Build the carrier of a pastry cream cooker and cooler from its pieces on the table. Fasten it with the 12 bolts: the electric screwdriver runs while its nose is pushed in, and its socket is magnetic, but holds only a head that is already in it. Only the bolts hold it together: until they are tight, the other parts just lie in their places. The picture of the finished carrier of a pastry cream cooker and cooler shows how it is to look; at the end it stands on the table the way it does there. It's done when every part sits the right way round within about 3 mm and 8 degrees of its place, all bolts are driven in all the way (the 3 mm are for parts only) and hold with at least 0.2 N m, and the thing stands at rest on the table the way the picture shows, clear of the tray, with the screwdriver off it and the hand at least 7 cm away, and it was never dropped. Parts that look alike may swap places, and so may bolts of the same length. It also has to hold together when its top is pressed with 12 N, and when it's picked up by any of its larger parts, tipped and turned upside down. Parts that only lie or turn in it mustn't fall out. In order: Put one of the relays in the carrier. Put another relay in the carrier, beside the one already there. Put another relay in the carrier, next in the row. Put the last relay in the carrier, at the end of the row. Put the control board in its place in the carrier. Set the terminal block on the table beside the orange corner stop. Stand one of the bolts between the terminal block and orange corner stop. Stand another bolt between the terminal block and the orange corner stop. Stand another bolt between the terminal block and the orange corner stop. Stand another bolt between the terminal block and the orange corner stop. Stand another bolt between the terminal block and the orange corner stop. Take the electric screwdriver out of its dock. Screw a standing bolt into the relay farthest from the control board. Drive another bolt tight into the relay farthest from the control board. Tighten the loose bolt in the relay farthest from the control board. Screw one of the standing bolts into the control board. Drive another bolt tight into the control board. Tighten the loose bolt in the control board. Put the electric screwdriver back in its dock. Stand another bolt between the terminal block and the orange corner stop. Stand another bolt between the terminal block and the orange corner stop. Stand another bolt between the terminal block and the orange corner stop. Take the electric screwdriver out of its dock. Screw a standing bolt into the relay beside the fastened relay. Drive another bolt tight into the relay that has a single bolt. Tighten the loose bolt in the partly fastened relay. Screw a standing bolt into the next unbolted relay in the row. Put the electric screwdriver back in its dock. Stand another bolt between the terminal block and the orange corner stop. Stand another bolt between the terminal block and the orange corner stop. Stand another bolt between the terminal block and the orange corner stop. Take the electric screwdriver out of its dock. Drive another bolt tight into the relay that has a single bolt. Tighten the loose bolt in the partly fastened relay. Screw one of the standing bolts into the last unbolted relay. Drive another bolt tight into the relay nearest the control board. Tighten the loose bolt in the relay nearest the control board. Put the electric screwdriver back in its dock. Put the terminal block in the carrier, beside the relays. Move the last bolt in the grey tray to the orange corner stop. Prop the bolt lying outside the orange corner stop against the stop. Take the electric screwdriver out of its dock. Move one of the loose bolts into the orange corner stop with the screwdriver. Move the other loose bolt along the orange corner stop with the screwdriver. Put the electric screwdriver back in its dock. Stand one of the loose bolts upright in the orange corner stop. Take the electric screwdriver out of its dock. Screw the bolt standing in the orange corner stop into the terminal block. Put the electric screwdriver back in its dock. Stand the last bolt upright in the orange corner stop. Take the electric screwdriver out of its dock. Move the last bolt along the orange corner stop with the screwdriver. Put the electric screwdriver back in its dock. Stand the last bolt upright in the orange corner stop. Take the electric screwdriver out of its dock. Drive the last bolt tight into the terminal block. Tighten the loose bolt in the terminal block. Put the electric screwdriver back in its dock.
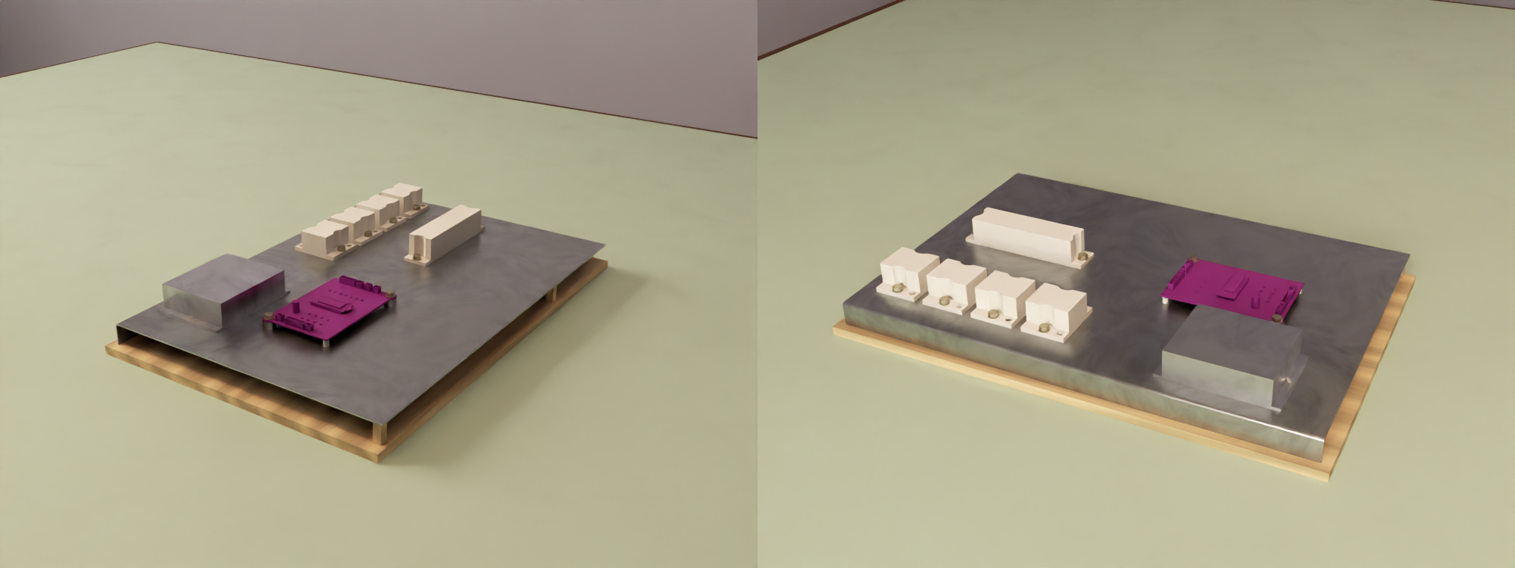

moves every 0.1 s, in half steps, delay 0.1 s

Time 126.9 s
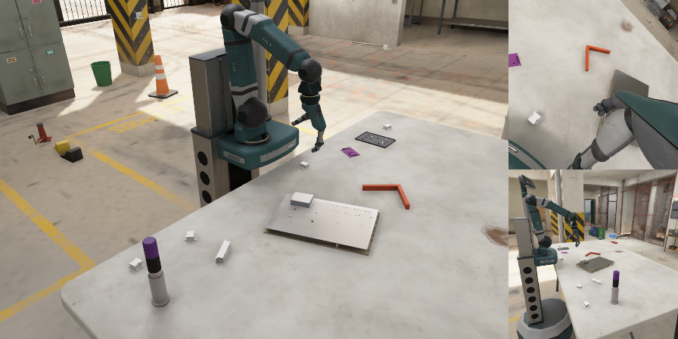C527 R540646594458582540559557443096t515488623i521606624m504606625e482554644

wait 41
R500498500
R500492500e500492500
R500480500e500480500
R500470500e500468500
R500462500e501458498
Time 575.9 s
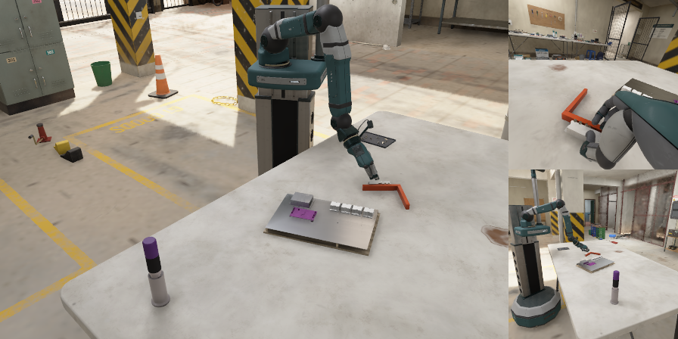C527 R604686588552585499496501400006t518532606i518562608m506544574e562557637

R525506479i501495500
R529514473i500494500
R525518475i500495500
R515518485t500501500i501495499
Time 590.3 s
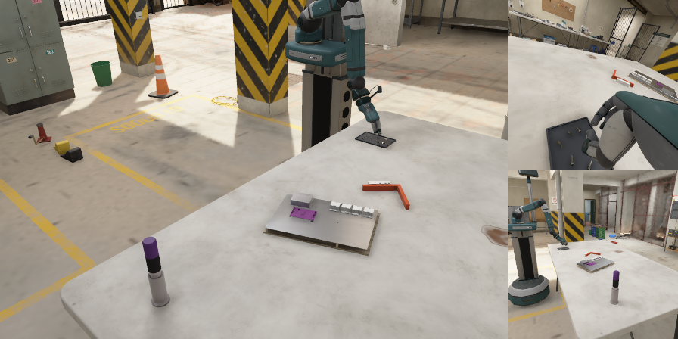C527 R629684680537593498494500400002t517535606i518559608m507543574e600552733

R527500509500494500500 B483501487
R530500509500494500500 B493501495
R530500509502494499500
R523500509502496499500
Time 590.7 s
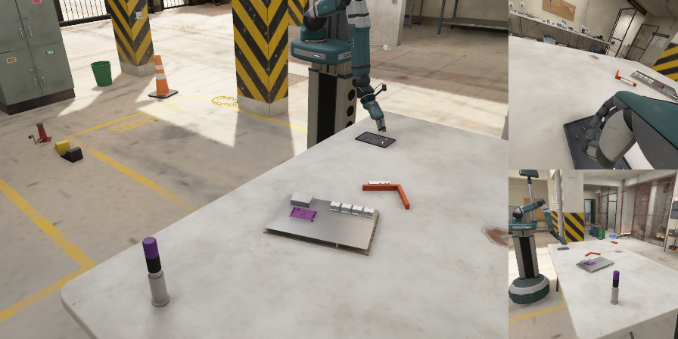C527 R635684684537593498495500400002t517535606i518559608m507543574e604552737

R514500507
hold
hold
hold
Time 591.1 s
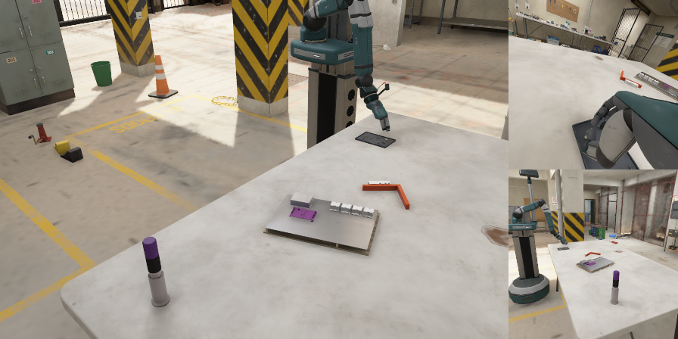C527 R639684686537593500497501400002t517535606i518559608m507543574e605552738

hold
hold
hold
B500500500
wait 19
R493506504
R483516511500502500500
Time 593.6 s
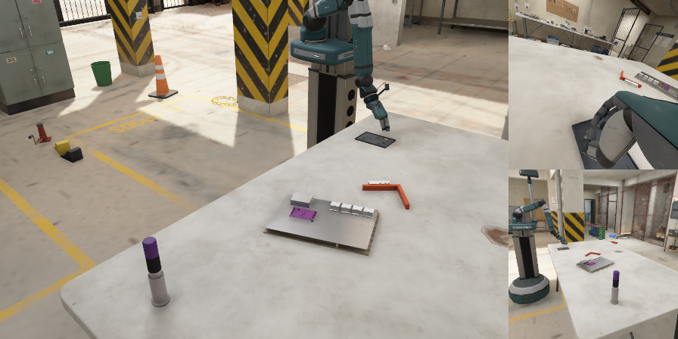C527 R638684685537593499497501400002t517535606i518559608m507543574e605552738

R481524511
R484524508500502500500
R491516504
hold
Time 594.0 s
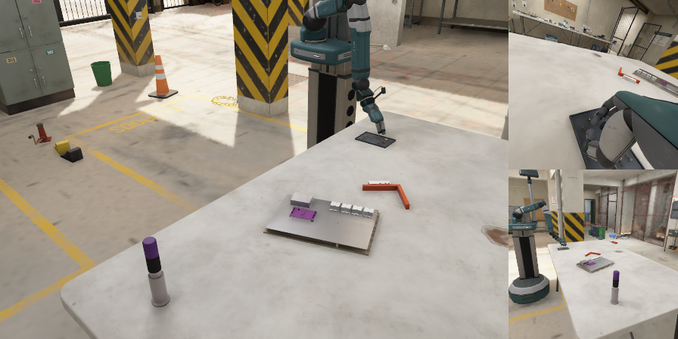C527 R635689688537593499496501400002t517535606i518559608m507543574e605556736

hold
hold
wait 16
R506504494499500498500
R514508486498502497500
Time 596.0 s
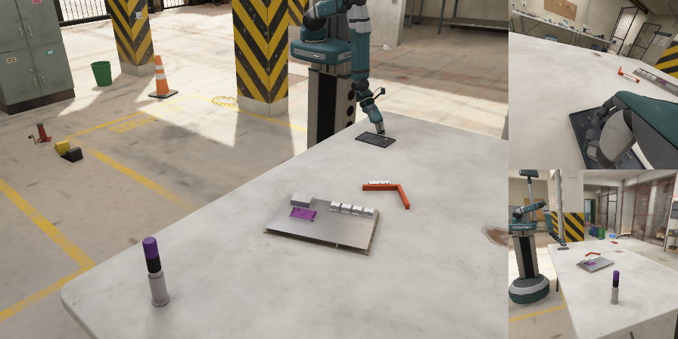C527 R635689687537593499496500400002t517535606i518559608m507543574e605556736

R516512484
R512516489501500497500
R507518496
R502518499500500500500
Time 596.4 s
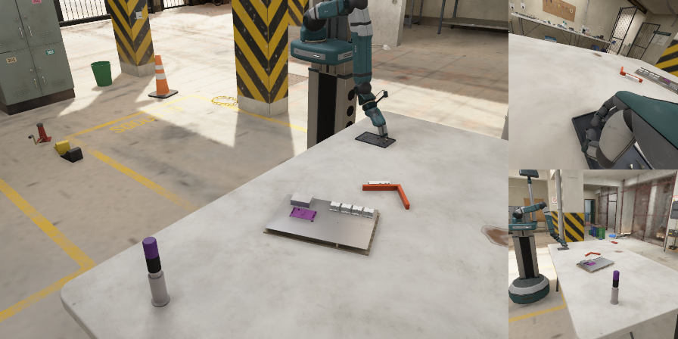C527 R638692684539592498495500400002t517535606i518559608m507543574e606559735

R499518498
R497516499
R498510501
hold
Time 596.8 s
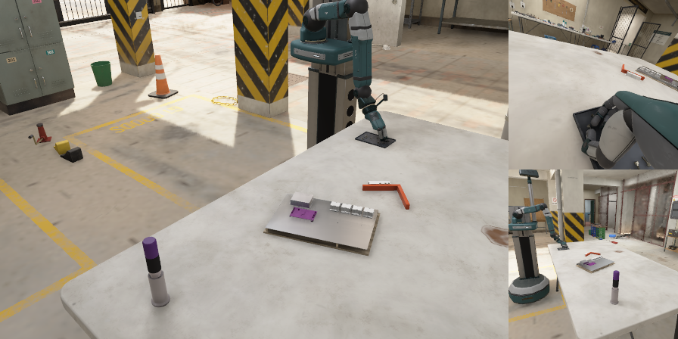C527 R638696684539592498495500400001t518535606i518559608m507543574e606563734

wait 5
Rt500499500
Ri499500499
hold
Rt500499501
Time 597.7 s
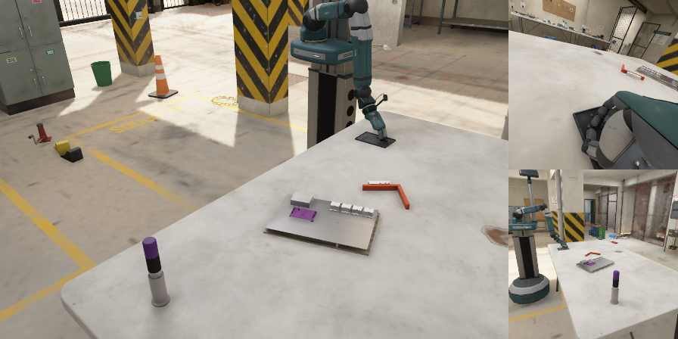C527 R638696684539592498495500400001t518535606i518559608m507543574e606563734

hold
hold
Ri500500501
hold
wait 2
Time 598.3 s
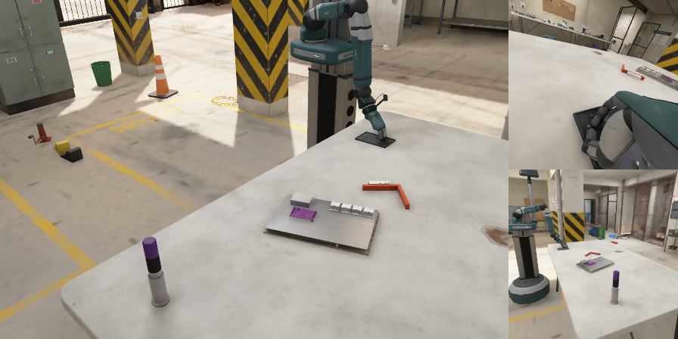C527 R638696684539592498495500400001t517535606i518559608m507543574e607563734

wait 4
Rt501498501
hold
Rt501499501i500499499
Rt500504501i501495500
Rt500504500
Ri500495500
Rt499502500i500495500
R499494498
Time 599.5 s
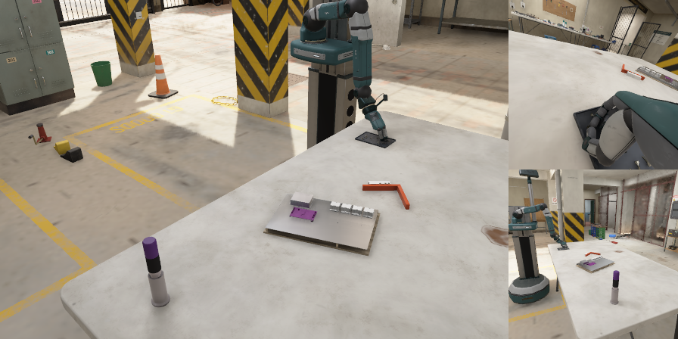C527 R638696684539592498495500400000t518538606i519554608m507543574e607563734

Rt499500499i500498499
R500496500t500501498i500497498m500500497
R501494502t501502498i501497498
R501486502m500500497
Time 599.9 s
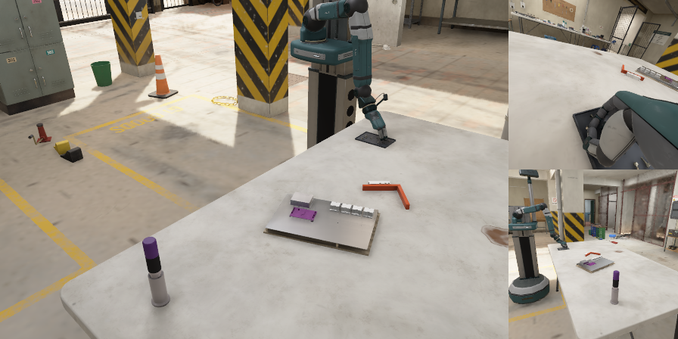C527 R638695684539592498495500400000t517538606i519552608m507543572e606562734

R500480500m500500497
R500478500t500502499
R500478500i500498499
R500484500
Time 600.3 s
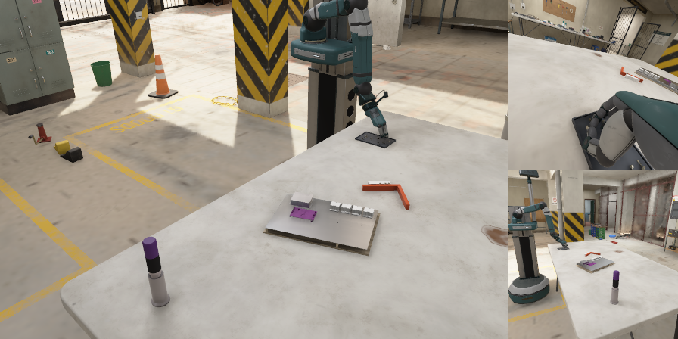C527 R638691684539592498495500400000t518538606i520551608m507544569e606559735

hold
hold
Rm500500499
hold
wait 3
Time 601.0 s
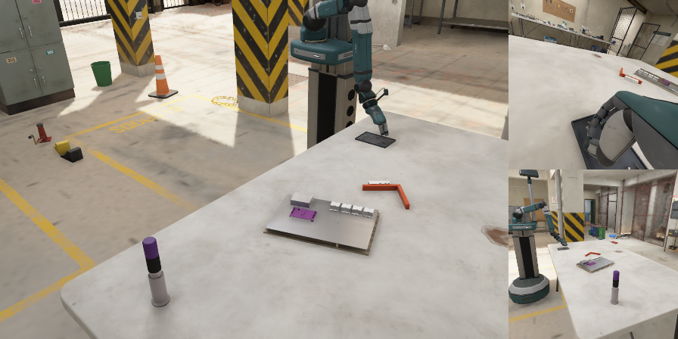C527 R638689684539592498495500400000t518538606i519551608m507544568e606557736

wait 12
R492496498499504498500
R470488491499510496500
R446480483499518491500
R427472477498526489500
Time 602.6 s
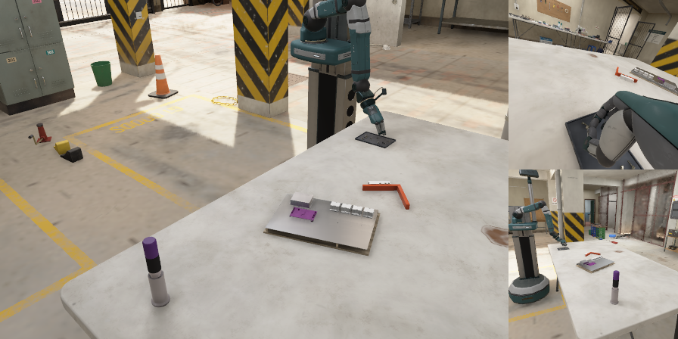C527 R632687682542591494487500401000t518538606i519551608m507544568e602555735

R419470472497528488500
R421474476498528489500
R432478478498524489500
R447484482497518492500
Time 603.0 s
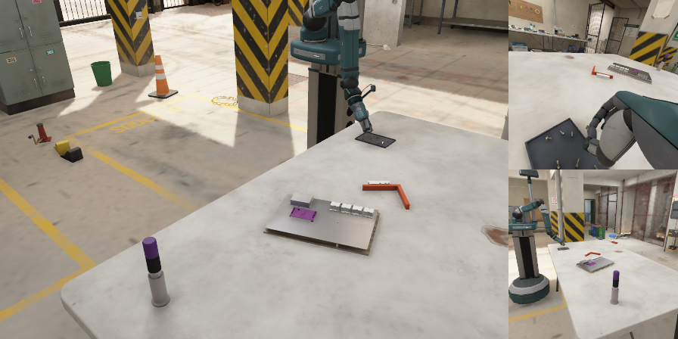C527 R618681677547587485470500405000t518538606i519551608m507544568e594552734

R465488487498512497500
R482494495
R494498499
hold
